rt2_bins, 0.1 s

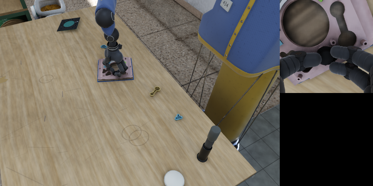R 563 -355 791, 0 0 -100, -56 83 0, 13, tips 0 -20 158, 15 16 160, -15 16 161. Base. Camera 876 565 1696, -31 -59 -75, -89 45 1

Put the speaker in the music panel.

0 128 128 128 128 128 128 219 128 126 128 128 130 128 128 130 128 128 128 128
